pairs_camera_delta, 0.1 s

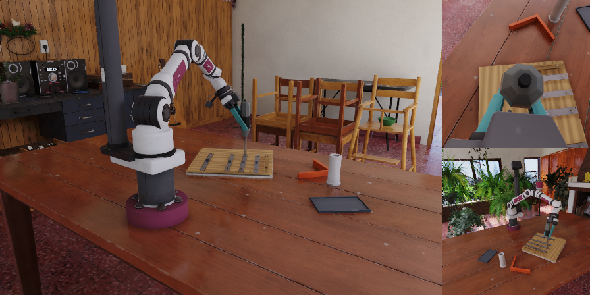R 97 -84 1408, 54 84 6, -32 27 -91, 34. Camera 457, -1 -96 -28

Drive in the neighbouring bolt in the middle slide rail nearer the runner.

position x=+0 y=+3 z=+0 rotation rx=-0.2 ry=+0.1 rz=+0.0 grip=-14
